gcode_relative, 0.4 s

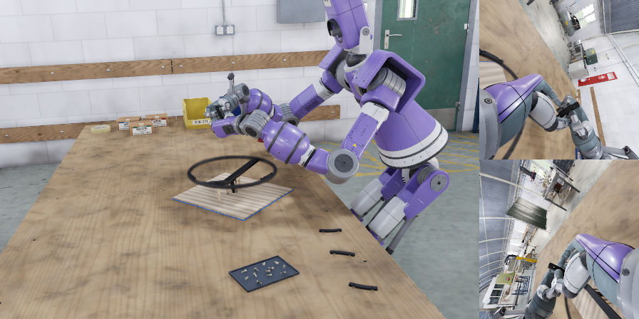R 607 12 274, -1 100 0, 93 1 -38, 1, tips 18 34 107, 19 56 108, 6 44 66, -10 42 59. L 600 15 258, -3 -100 6, -90 5 43, 17, tips 15 -24 125, 15 -69 125, 7 -43 74, -10 -40 66. Base. Camera 745 1621 646, -12 -94 -32, -99 14 -4

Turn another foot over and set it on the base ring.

T1 G91 G1 X0.0 Y0.0 Z0.0 A0.0 B0.0 C0.0 S0.0
T2 G91 G1 X-0.7 Y-4.1 Z1.1 A0.0 B0.0 C0.0 S17.1
